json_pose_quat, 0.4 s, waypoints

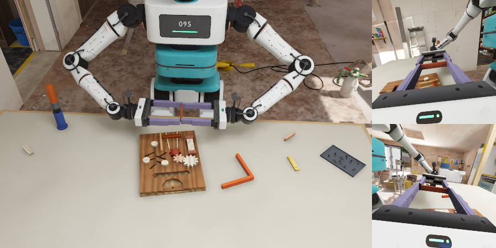R 359 -15 152, 0 100 1, 100 0 0, 100. L 358 12 152, 0 -100 0, -100 0 2, 85. Base. Camera 1364 76 975, -75 -4 -66, -6 100 0
{"right": {"position": [0.359, -0.015, 0.152], "rotation": [0.502, -0.499, -0.498, -0.500], "gripper": 0.100}, "left": {"position": [0.358, 0.012, 0.152], "rotation": [0.503, 0.505, -0.496, 0.496], "gripper": 0.085}, "base": [0.000, 0.000, 0.000]}

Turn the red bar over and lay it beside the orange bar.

{"right": {"position": [0.366, -0.056, 0.146], "rotation": [0.475, -0.522, -0.523, -0.477]}, "left": {"position": [0.356, 0.011, 0.148], "rotation": [0.495, 0.503, -0.536, 0.464], "gripper": 0.081}}
